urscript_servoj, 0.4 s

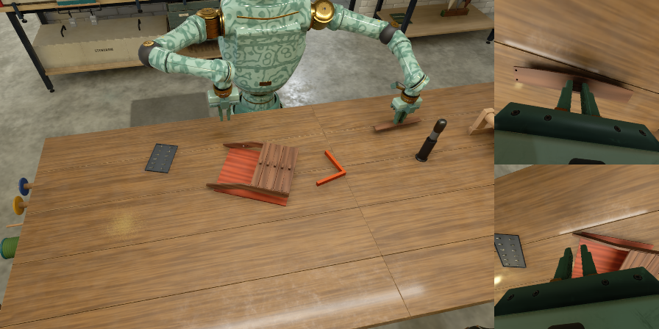R joints 106 53 -90 115 -123 111 -153, 470 -229 162, 1 0 -100, 0 100 0, 17. L joints 64 73 -59 82 111 -98 43, 485 529 42, 1 0 -100, -11 99 0, 17. Torso joints 234. Base. Camera 1472 -312 1068, -63 11 -77, 17 99 0
servoj([1.8426, 0.9210, -1.5725, 2.0110, -2.1539, 1.9351, -2.6773]) # right
rq_move(216) # right
servoj([1.1190, 1.2810, -1.0317, 1.4381, 1.9287, -1.7186, 0.7505]) # left
rq_move(216) # left
set_torso([0.234])
set_base([0.000, 0.000, 0.0000])

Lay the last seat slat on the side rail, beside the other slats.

servoj([1.2687, 1.2936, -1.0305, 1.5556, 2.0729, -1.9553, 1.1481]) # left
rq_move(255) # left
